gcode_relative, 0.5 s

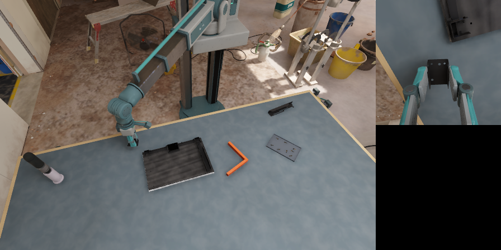R 580 -553 92, 0 0 -100, 97 -23 0, 31. Base. Camera 1178 -421 909, -59 14 -79, 26 96 -3

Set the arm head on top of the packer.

G91 G1 X10.9 Y48.4 Z7.5 A0.4 B0.0 C28.6 S22.5
